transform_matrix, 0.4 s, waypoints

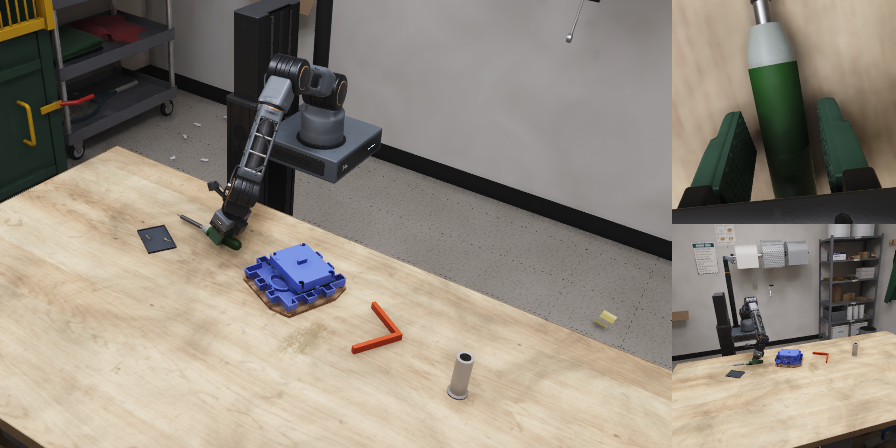R 63 -511 788, -42 4 -91, 9 100 0, 44. Base. Camera 1127 -1849 1964, -39 74 -55, 85 51 8
matrix: -0.903 0.092 -0.419 0.063 0.083 0.996 0.039 -0.511 0.421 0.001 -0.907 0.788; gripper: 0.044
base: 0.000 0.000 0.000

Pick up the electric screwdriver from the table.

matrix: -0.904 0.091 -0.419 0.063 0.083 0.996 0.037 -0.511 0.420 -0.001 -0.907 0.781; gripper: 0.004
